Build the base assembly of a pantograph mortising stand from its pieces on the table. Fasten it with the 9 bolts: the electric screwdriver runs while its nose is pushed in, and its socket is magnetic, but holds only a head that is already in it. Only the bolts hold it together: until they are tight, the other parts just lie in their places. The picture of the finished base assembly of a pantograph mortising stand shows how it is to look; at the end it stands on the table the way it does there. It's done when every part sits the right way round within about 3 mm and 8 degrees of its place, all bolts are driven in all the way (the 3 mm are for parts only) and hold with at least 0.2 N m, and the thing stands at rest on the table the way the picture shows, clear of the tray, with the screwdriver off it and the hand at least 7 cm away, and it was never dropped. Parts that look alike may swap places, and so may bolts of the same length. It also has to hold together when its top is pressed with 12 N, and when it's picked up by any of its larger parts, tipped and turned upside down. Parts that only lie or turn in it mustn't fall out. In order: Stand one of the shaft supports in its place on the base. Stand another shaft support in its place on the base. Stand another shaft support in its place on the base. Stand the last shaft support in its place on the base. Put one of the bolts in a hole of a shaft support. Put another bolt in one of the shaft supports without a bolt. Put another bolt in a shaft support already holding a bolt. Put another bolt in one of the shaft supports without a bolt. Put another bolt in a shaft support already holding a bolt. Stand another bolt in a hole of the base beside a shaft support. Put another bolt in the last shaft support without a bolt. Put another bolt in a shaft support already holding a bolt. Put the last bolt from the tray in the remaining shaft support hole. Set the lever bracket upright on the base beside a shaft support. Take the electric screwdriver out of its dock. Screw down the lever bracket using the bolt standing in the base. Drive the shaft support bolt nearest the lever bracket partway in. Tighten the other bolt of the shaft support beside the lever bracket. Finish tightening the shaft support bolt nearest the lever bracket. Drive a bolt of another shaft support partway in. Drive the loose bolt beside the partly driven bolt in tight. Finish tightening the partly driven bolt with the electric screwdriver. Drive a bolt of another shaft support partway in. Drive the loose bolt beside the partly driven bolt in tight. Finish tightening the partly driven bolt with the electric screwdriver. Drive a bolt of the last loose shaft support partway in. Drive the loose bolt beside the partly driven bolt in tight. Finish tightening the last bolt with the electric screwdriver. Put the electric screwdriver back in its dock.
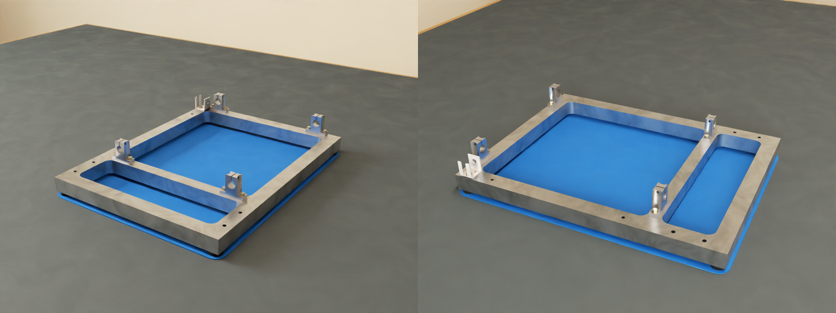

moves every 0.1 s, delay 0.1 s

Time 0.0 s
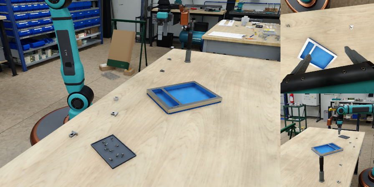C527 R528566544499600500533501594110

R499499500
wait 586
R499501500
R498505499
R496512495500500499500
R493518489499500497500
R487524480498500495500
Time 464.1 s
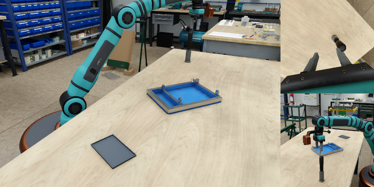C527 R592570638500600500455500589059

R491505535500484501500
R494508529500489500500
R496507522500494500500
R497505513500497500500
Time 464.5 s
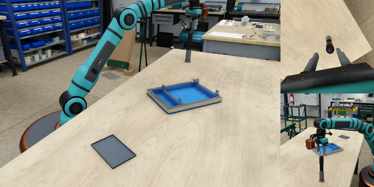C527 R590572649500600499442501581059

hold
hold
hold
hold
hold
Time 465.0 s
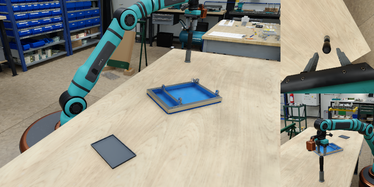C527 R590573650499600499441500581059

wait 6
R499499500
R500503499
R500507498
R500513498
R499517498
R499522499
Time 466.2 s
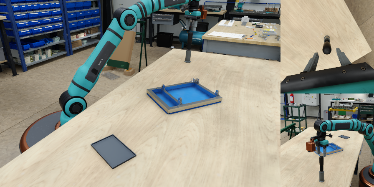C527 R590576650499600499441500581059

R498526500
R498529500
R498529499
R498524499
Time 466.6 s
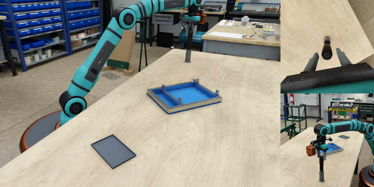C527 R590585650499600499441500581059

R499518498
R499509499
hold
hold
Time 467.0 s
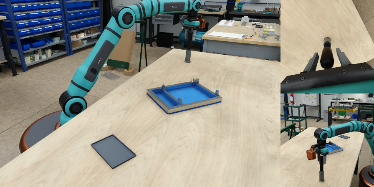C527 R590592650499600499441500581059

hold
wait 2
R499499500500500500460
R499499500500500500460
R499499500500500500460
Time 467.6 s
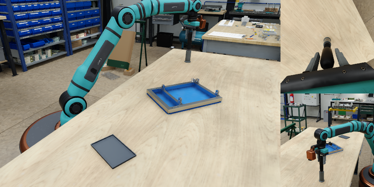C527 R590592650499600499441500581034

R498498500501500500466
hold
hold
hold
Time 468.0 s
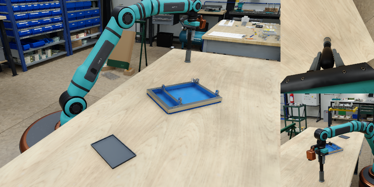C527 R590592650499600499441500581035

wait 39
R498495500
R498489500
R499478499
R500467499
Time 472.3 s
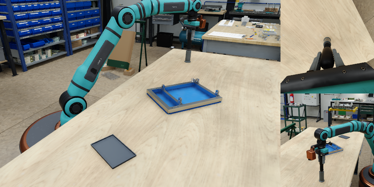C527 R590590650499600500441500581035

R500457499
R500452500
R499449499
R498450497
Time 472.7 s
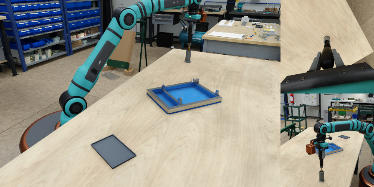C527 R590576650499600500441500581035

R493457487
R486466473
R477476457
R471484446500500499500
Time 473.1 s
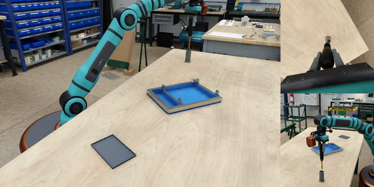C527 R587565644499600500441500581035

R468491440
R467495437
R467499435
R466501435
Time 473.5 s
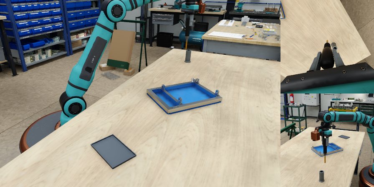C527 R578563626500600500441500581035

R466501436
R466501437
R466501437
R466502436
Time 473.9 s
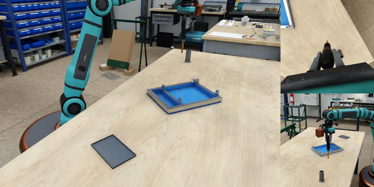C527 R567564603500600500441500581035

R466502436
R467502436
R468503437
R469504437
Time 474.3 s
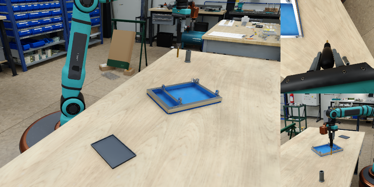C527 R556566583500600500441500581035

R468505436499500501500
R467504436
R467503436
R466502437
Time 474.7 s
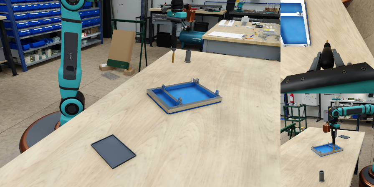C527 R546568562499600500441500581035

R466504437
R466506438
R467507438
R468506438
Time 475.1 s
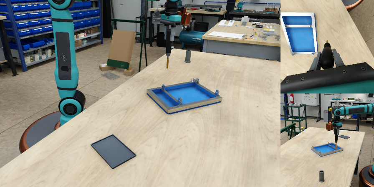C527 R536570545499600500441499581035

R469506440
R470507442
R473508449
R477507457
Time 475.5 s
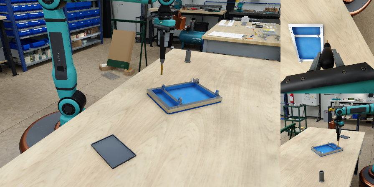C527 R525574523499600500441499581035

R483506468
R488504478
R493503488
hold
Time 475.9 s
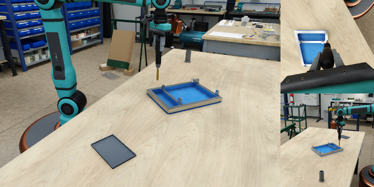C527 R521576514499600500441500581035

hold
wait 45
R499500499
R499502499
R499504498
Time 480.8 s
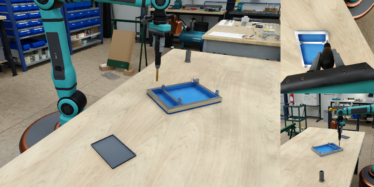C527 R520577514499600499441500581035

R498505498
R498505498
R498505499
R499506500
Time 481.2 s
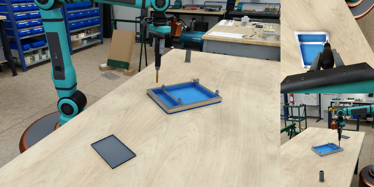C527 R520579513499600499441500581035

R500506500
R500506500
R500505500
R499505500
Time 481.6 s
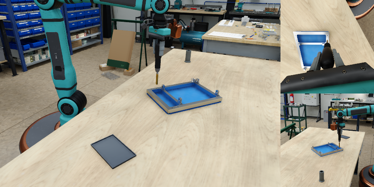C527 R520581513499600499441500581035

R499505500
R499505500
R499504500
R499504500
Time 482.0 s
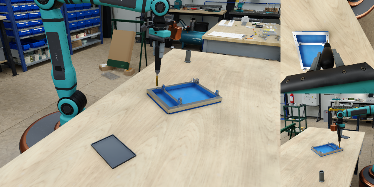C527 R521583513499600499441500581035

R499503500
R499502500
hold
hold
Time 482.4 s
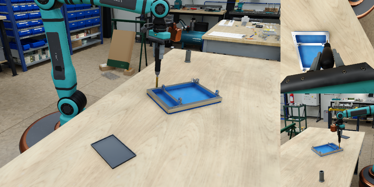C527 R521585513499600499441500581035

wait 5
R499500501
R499502501
R499503501
R499503500
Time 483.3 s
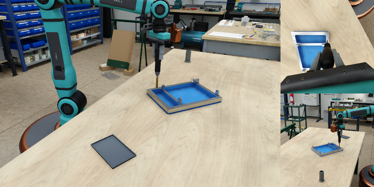C527 R521586514499600499441500581035

R499504500
hold
R499502500
hold
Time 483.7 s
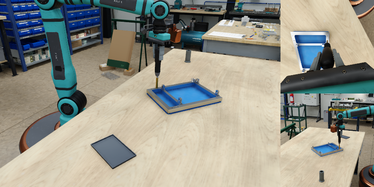C527 R520587513499600499441500581035

hold
hold
hold
hold
hold
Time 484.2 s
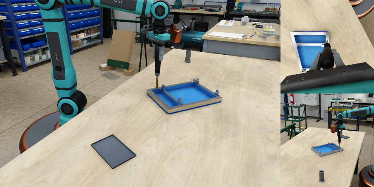C527 R520587514499600500441499581035

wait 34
R499499500
R499495500
R500489500
R501479500
R506470502
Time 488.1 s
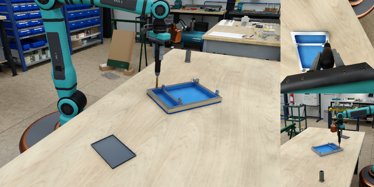C527 R521585514498600500441499581035

R519468509
R533471516
R548479523
R556487527
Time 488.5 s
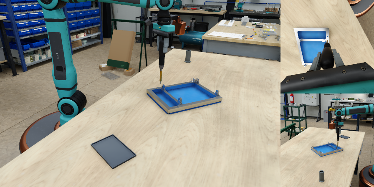C527 R530576517499600499441500581035

R560493530
R561497530
R561500529
R560502528
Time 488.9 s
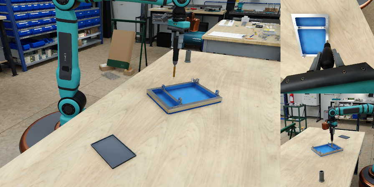C527 R550575527498600499441500581035

R558502527
R554501525
R546500522
R537499517
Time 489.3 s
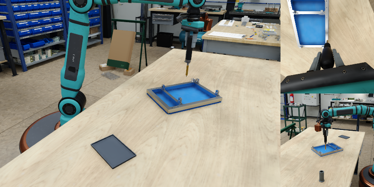C527 R566576534498600499441500581035

R526498512
R517497507
R508496503
hold
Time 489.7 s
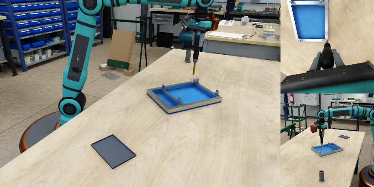C527 R576576539499600499441500581035

hold
hold
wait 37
R498499498
R498501496
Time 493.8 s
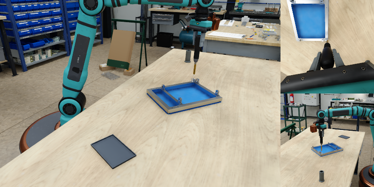C527 R576576539499600499441500581035

R497502496
R498503497
R498504498
R499505499
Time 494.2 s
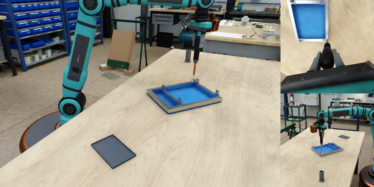C527 R575577538499600499441500581035

R499506499
R499505499
R499505499
R499504499
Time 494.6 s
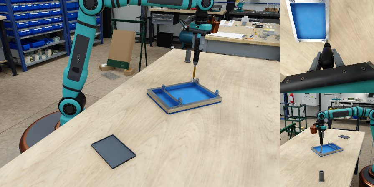C527 R575580538499600499441500581035

R499505500
R498505500
R498504500
hold
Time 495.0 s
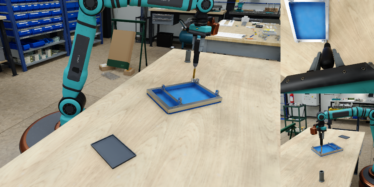C527 R575582538499600499441500581035

R498500500
hold
R498499500
R499499500
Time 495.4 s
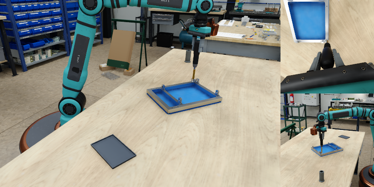C527 R575583538499600499441500581035

hold
R499499499
R499499499
R499499499
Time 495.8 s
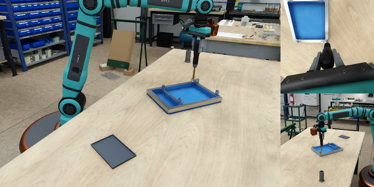C527 R575583538499600499441500581035

R499500499
R499501499
R499501499
R499500500
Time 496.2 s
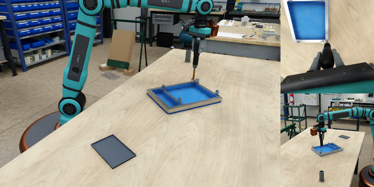C527 R575584538499600499441500581035

R499499500
R499499500499500500500
hold
hold
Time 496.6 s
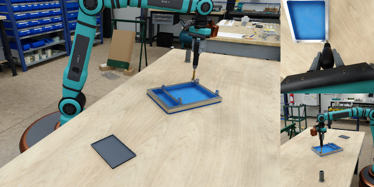C527 R575585538499600499441500581035

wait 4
R498498499
R498500499
R497503499
R498504499
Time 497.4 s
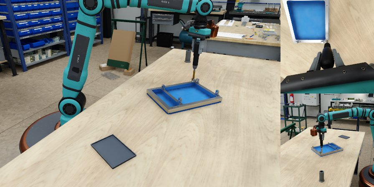C527 R575585538499600499441500581035

R498505499
R499504500
hold
hold
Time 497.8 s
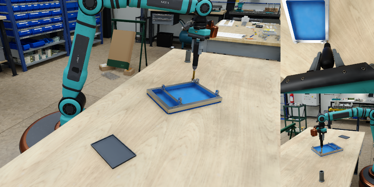C527 R575586538499600499441500581035

R498502499
R498503499
hold
hold
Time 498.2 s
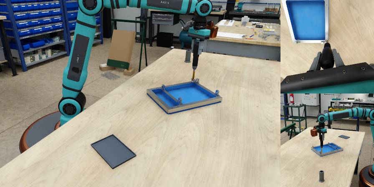C527 R575586538499600499441500581035

R499503499
hold
R499503499
R499503499
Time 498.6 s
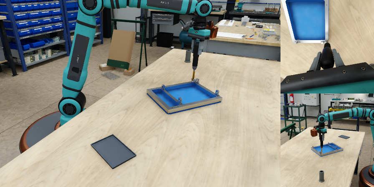C527 R575586538499600499441500581035

hold
R499503499
hold
R499503499
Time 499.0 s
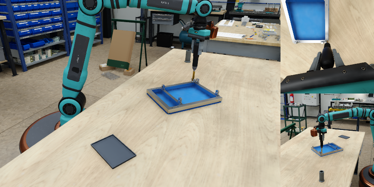C527 R575587538499600499441500581035

hold
hold
hold
R498503499
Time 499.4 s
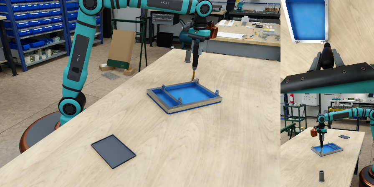C527 R575587538499600499441500581035

hold
hold
hold
R499503499
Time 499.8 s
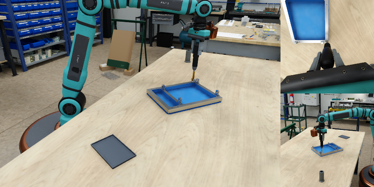C527 R575587538499600499441500581035

hold
hold
hold
hold
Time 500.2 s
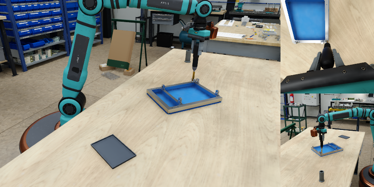C527 R575587538499600499441500581035

hold
R499503499
hold
hold
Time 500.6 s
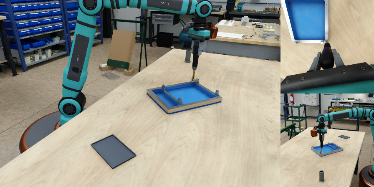C527 R575587538499600499441500581035

hold
hold
hold
R499503499
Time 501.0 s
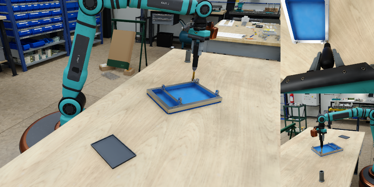C527 R575587538499600499440500580035

hold
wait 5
R498503499
hold
hold
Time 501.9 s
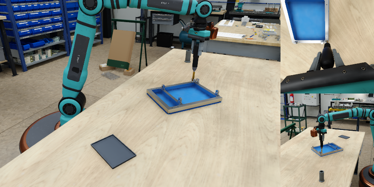C527 R575587538499600499441500581035

R499503499
hold
hold
hold
